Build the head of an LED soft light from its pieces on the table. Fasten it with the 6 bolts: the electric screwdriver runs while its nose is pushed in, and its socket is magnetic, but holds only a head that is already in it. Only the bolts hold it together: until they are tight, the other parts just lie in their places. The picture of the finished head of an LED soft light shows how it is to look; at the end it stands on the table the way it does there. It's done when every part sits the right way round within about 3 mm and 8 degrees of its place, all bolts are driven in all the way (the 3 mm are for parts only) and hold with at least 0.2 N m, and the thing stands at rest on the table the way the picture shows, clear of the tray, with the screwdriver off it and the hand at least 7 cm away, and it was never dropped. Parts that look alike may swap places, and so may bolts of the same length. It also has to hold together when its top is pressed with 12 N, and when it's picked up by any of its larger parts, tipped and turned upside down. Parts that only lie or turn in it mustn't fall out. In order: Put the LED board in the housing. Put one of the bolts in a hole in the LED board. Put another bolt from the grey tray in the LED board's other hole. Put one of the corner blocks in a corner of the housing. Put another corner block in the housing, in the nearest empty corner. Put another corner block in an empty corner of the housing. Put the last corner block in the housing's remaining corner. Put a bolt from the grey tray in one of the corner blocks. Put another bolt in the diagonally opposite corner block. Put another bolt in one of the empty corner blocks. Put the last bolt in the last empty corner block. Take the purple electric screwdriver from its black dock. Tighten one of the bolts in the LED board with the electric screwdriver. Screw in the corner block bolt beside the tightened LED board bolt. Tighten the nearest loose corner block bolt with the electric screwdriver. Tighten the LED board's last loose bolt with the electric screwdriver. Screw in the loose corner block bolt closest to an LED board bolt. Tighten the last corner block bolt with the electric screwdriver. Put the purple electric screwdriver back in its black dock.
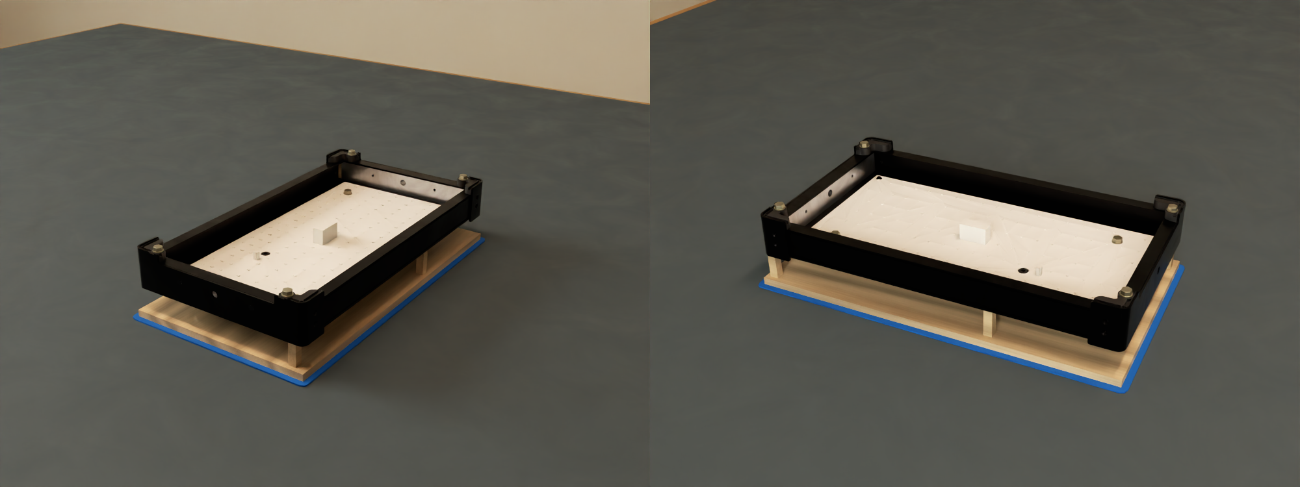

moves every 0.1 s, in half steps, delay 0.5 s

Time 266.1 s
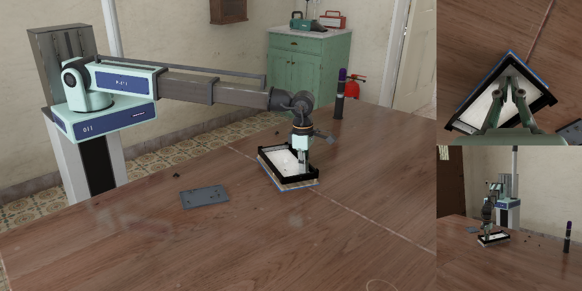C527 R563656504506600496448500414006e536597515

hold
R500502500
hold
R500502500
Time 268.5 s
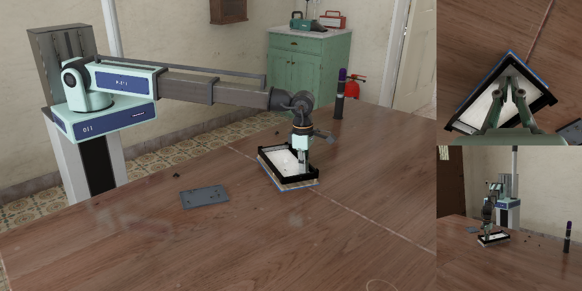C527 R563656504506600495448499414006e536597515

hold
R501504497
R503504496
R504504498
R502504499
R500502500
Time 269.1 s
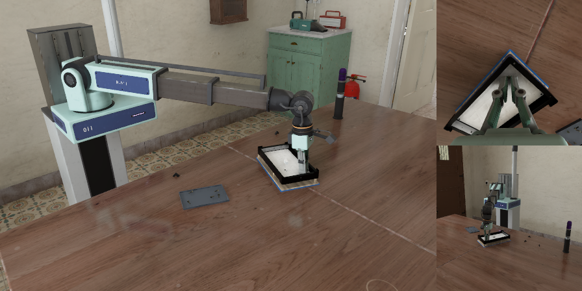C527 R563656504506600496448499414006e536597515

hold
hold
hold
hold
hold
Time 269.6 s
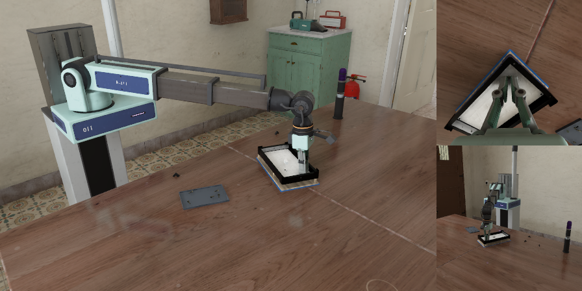C527 R563656504506600496448499414006e536597515

hold
hold
hold
R500502500500500500507
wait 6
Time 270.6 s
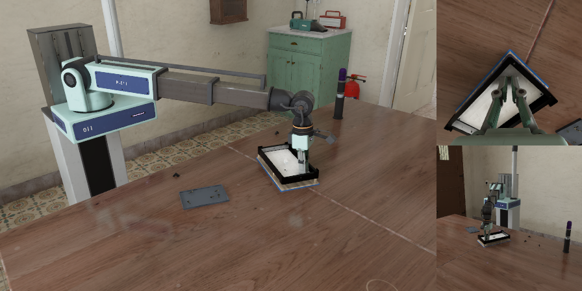C527 R563656504506600496448499414012e536597515

hold
hold
hold
hold
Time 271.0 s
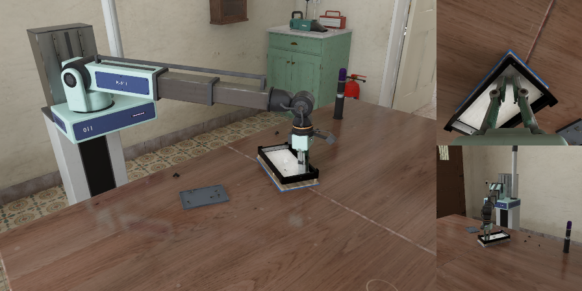C527 R563656504506600496448499414013e536597515

hold
hold
hold
hold
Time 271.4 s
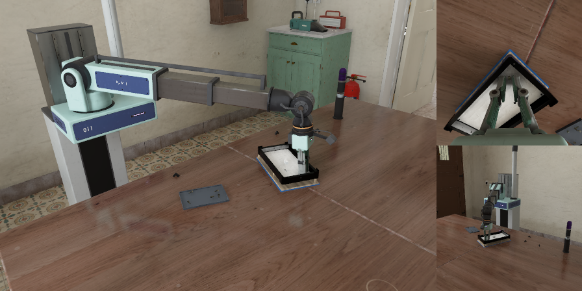C527 R563656504506600496448499414013e536597515

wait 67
R500496500
R499484498
R495468498501496502500
R484456494503486507500
R465454492508472516503
R439462489511450528500
R419470488512434539505
R406476485509422547500
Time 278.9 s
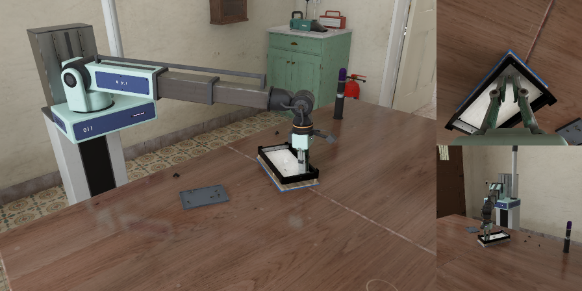C527 R562653504506600496449499414013e536595515

R404478484505420551500
R400478482500418551500
R400478482494418552503
R399482480487418551500
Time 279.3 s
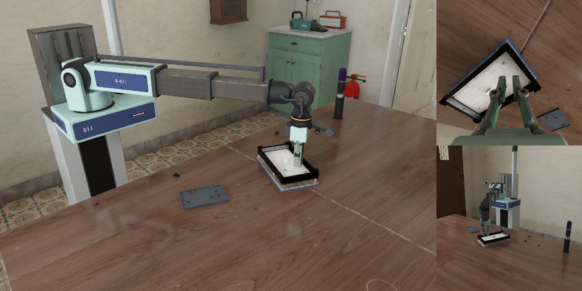C527 R551646502489599501478498402018e535589511

R400490482480418550500
R402502481475418545500
R403512478469418542500
R406522476465418537500
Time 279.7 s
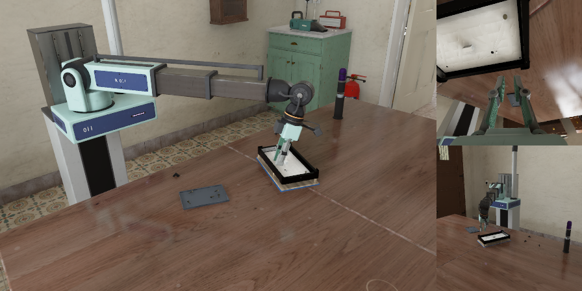C527 R537642500465593491521499402021e533588513

R408528475460418533500
R411530476456418528500
R412530478452420521500
R418528482454422515500
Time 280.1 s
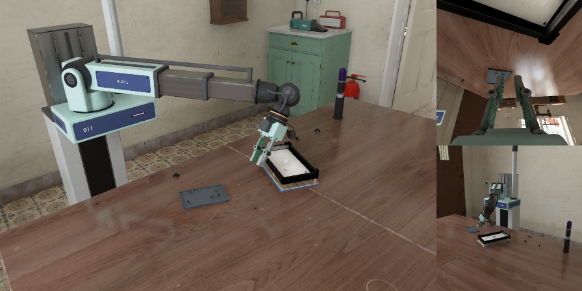C527 R520642496454579459565499424021e522595527

R427528486460430508500
R438530492467442505500
R454534496476458501500
R473536500487476500500
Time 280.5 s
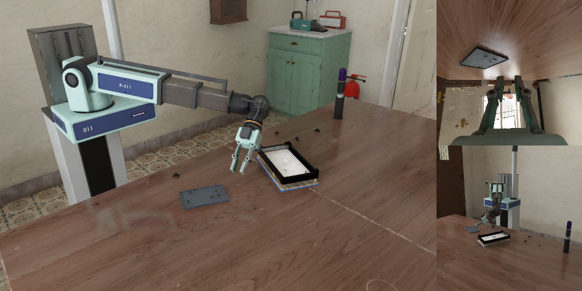C527 R502648491474553419595499469021e497610542

R491534500
hold
R500510500
hold
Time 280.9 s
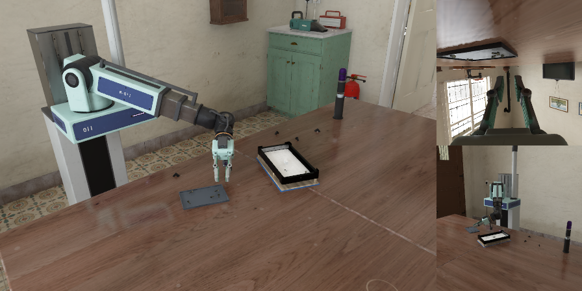C527 R492652490499537407600500499021e470622548

hold
hold
hold
hold
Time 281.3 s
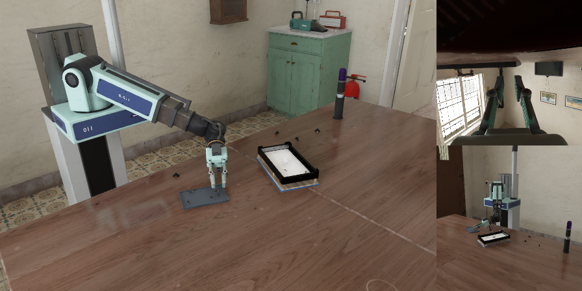C527 R491656490504534406600499504021e467627549

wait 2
R500500500500500500503
R501504497
R500506496500500500494
R502510495
R502512495500500500488
R499512494
R499512494
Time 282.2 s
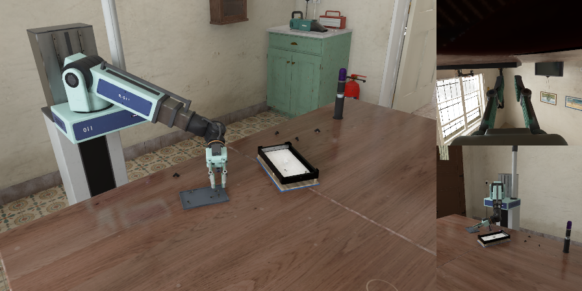C527 R491657490504535406600499504025e467627549

R499512494
R499512494
R498512492
R498510492500500500503
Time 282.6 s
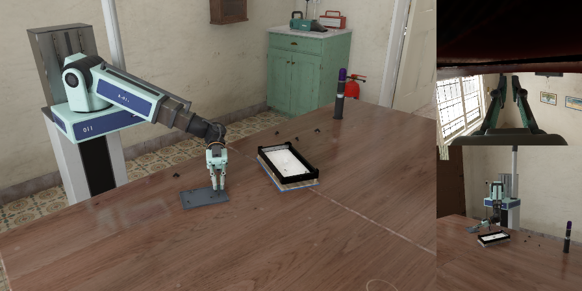C527 R491658489504535406600500504012e467628548

R499508494
R500506496
R501504497500500500495
R498502496
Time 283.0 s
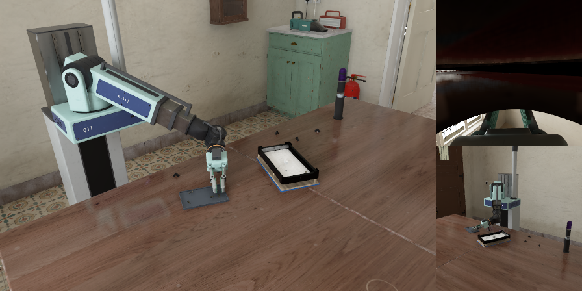C527 R491660488504535406600499504012e467630547

R499502498
R499504498500500500506
R500500500
hold
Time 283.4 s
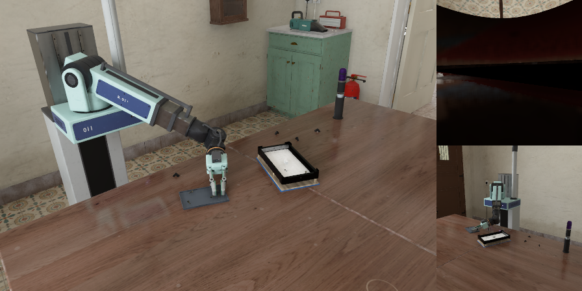C527 R491662487504535406600499504015e467631546

hold
hold
hold
hold
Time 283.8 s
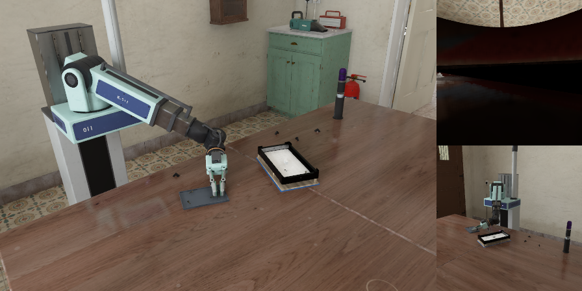C527 R491662486504534406600499504011e467631546

hold
hold
R501500502500500500489
hold
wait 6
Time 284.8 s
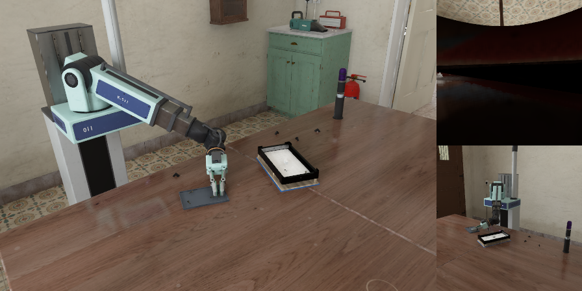C527 R491662487504535406600499504006e467631546

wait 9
R500496500
R500480500
R505462506503498501500
R520448524514488502500
R541444544530476503500
R567450565548464508500
R585454579559456512500
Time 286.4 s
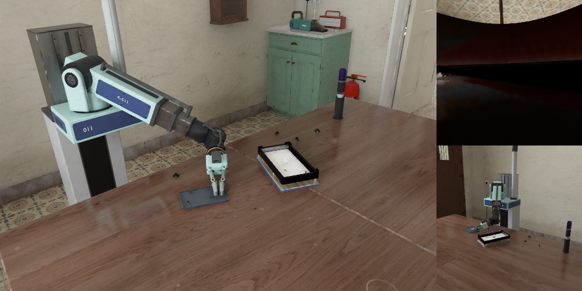C527 R491661487504535406600499504006e467630546

R594458588563450516500
R596458594563448521500
R594464594564446527500
R595474596564446531500
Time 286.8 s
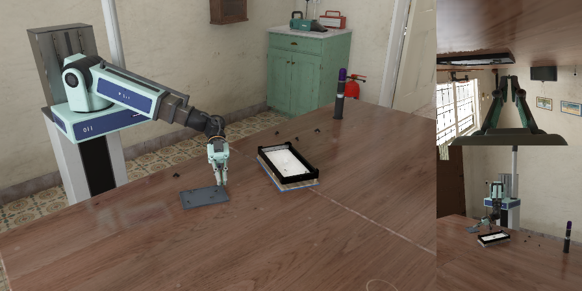C527 R497652493512549414599500514006e467616548

R594484599563444538500
R591490601558444543500
R583498598553446546500
R575502591547450546500
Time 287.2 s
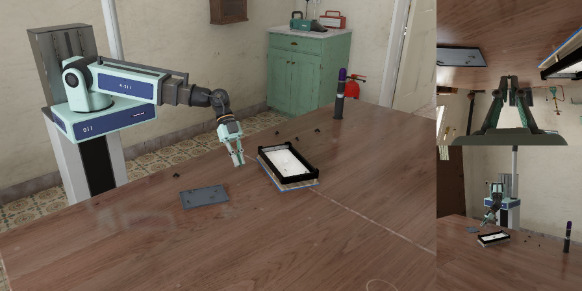C527 R513645509526578444590501543006e474597547

R563506576540458545500
R554506561532466538500
R536514538520476528500
R519524522511486514500
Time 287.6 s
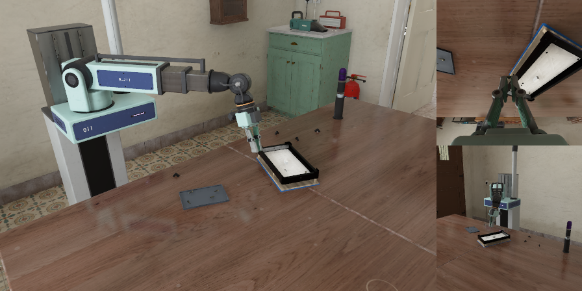C527 R529642526517597482571501570006e495586542

R507522510
hold
hold
hold
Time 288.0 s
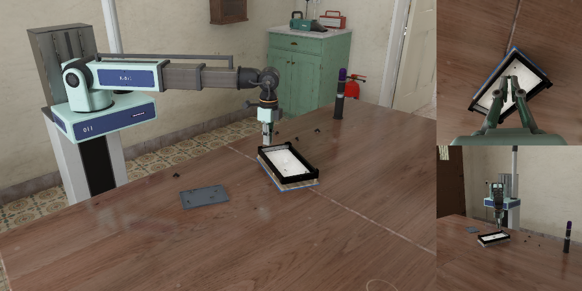C527 R538643537495600503554500584006e516586541

hold
hold
hold
R500500500501500502500
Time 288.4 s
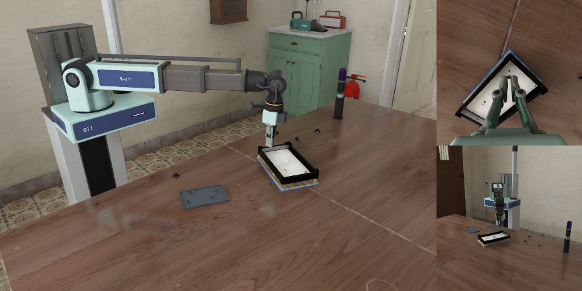C527 R539646538493600505552499586006e519588541

hold
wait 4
R500504500
R502516499
R502526499
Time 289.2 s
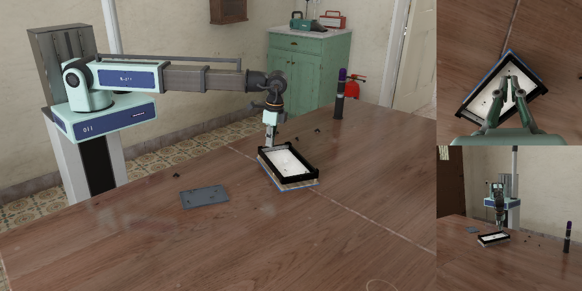C527 R539646538492600505552499586006e519588540

R502530499
R502526499
R502520499
R500514500
R499508498
R497506499
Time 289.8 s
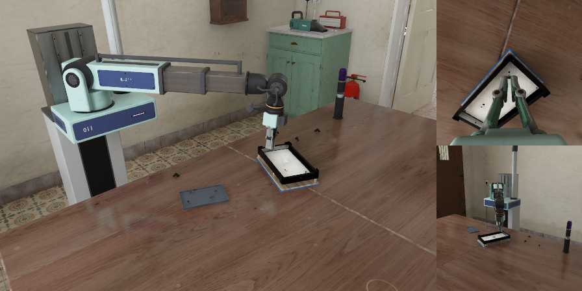C527 R539650538492600505552500586006e519591540

hold
hold
hold
hold
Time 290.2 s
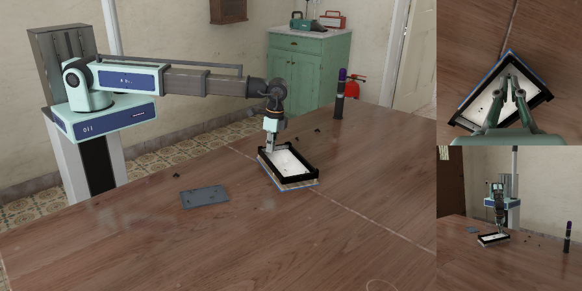C527 R540653538492600505552499586006e519594540

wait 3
R503500501
R503502501
R503504501
R503506501
R500506500
R500506500
R500506500
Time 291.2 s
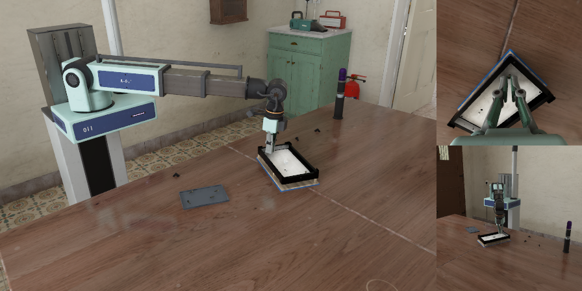C527 R539653538492600505552499586006e520594540

R500506500
R500506500
R500506500
R500506500
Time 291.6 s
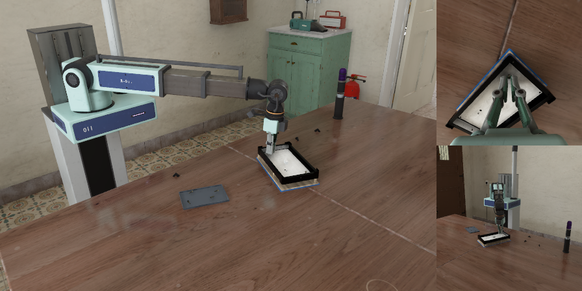C527 R540654538492600505552499586006e520595540

R500506500
R500506500
R500506500
R500508500
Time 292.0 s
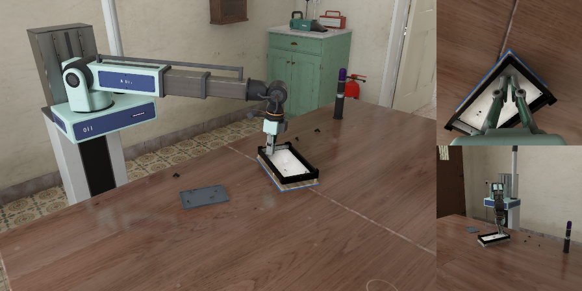C527 R540655538492600505552499586006e520596540

hold
R500506500
hold
hold
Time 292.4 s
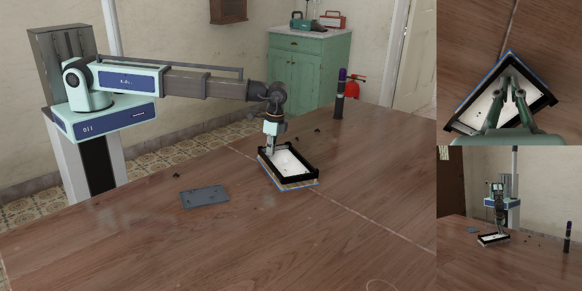C527 R540656538492600505552499586006e520597540

R500504500
hold
hold
hold
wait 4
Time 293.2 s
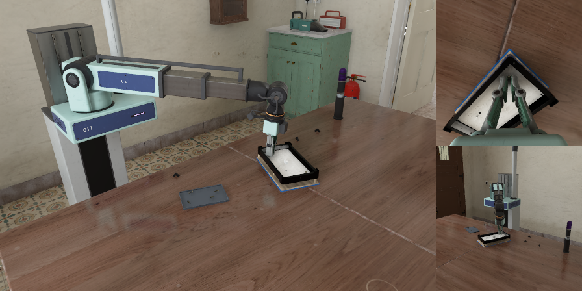C527 R540656538492600505552500586006e520597540

hold
R502504499
hold
hold
R503504501
hold
R502504504
hold
R499504503
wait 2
R498506501
R497504499
hold
R499504498500500500500
hold
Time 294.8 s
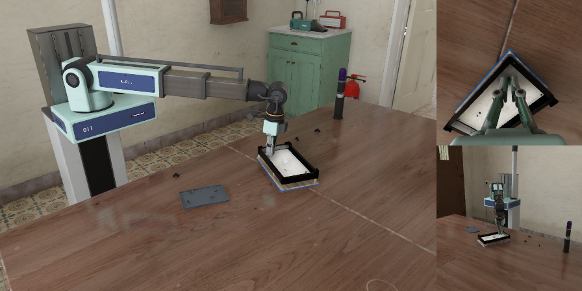C527 R540656538492600505552500586006e520597540

R501504497
R502504499
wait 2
R500504500
hold
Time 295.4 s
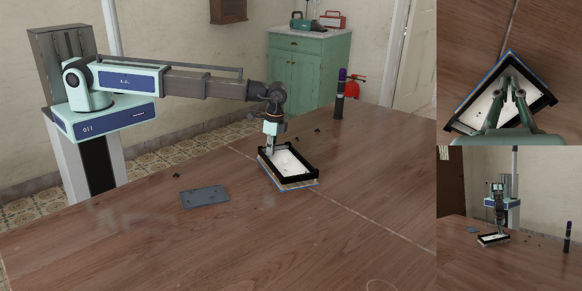C527 R540656538492600506552499586006e520597540

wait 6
R500504500500500500514
R500504500500500500507
hold
hold
hold
hold
hold
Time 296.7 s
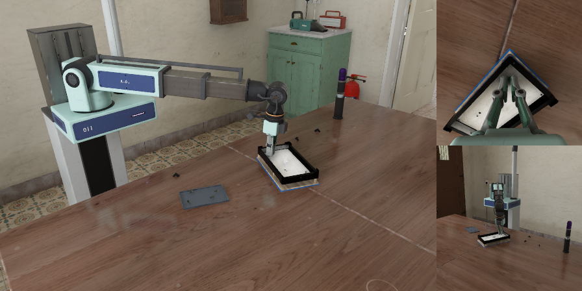C527 R540656538492600505552499586011e520597540

hold
hold
hold
hold
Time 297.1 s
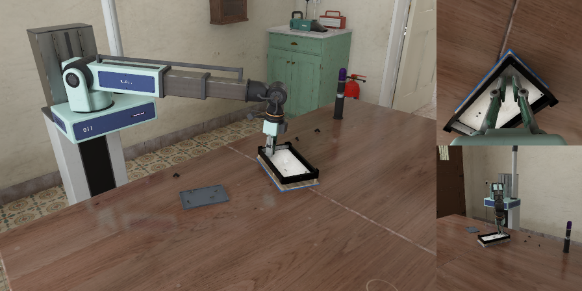C527 R540656538492600505552499586013e520597540

hold
hold
hold
hold
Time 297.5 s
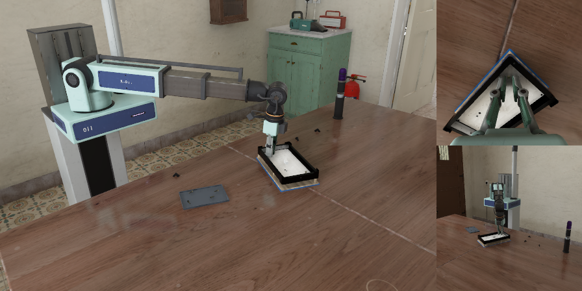C527 R540656538492600505552499586013e520597540

hold
hold
hold
hold
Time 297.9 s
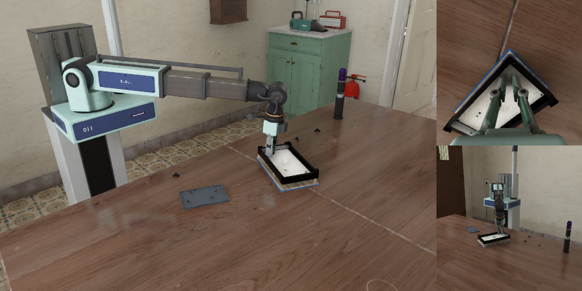C527 R540656538492600505552499586013e520597540

hold
hold
hold
hold
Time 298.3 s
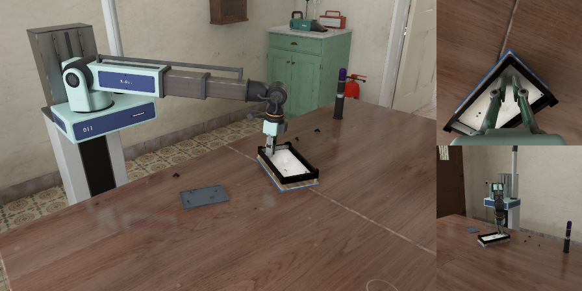C527 R540656538492600505552499586013e520597540

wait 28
R500494500
R501482502500500500503
R503466512501502502500
R509454527502502504510
R517452554503506507500
R525458584507508510506
R529462606508510512500
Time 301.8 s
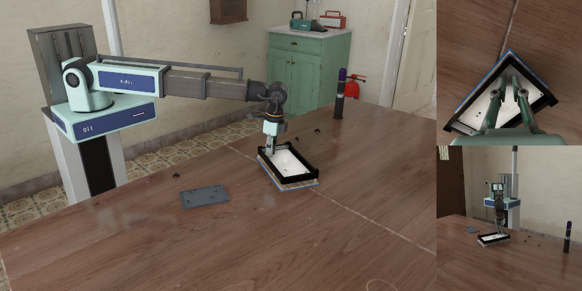C527 R540654538492600505552500586016e520596540

R532466618509512514500
R532476618509512514503
R535490614510512515500
R535510610511512514500
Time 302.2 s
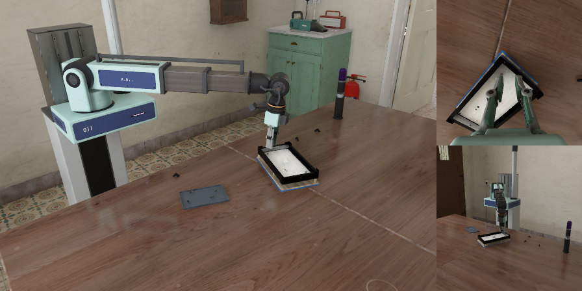C527 R542647546489599507554500584031e524589546

R534526608511512514500
R533536606511512513500
R532538602510512511500
R529534593509510509500
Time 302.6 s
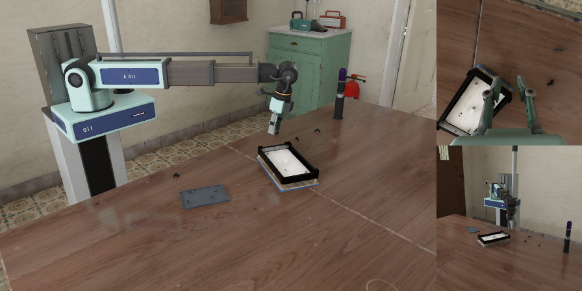C527 R549643569481597514561500580033e533586561

R523532580508508507500
R516534557507506505500
R508536534
R502528514
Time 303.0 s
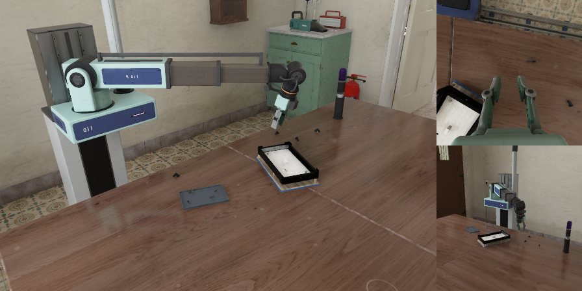C527 R554648585475595521565501576033e543592573

hold
hold
R499502498
hold
